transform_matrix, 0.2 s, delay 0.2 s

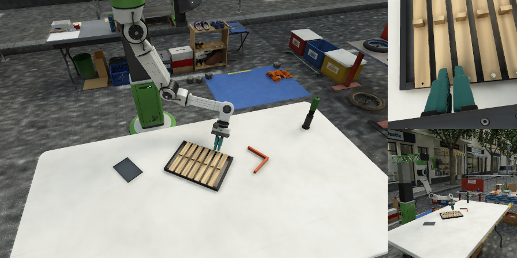R 610 325 56, 47 -36 -81, -60 -80 0, 10. Base. Camera 1449 9 1032, -71 16 -68, 24 97 -3
matrix: 0.642 -0.603 0.473 0.610 -0.486 -0.797 -0.357 0.325 0.593 -0.001 -0.805 0.056; gripper: 0.010
base: 0.000 0.000 0.000

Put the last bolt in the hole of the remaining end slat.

matrix: 0.849 -0.412 0.330 0.613 -0.382 -0.911 -0.153 0.240 0.364 0.004 -0.931 0.065
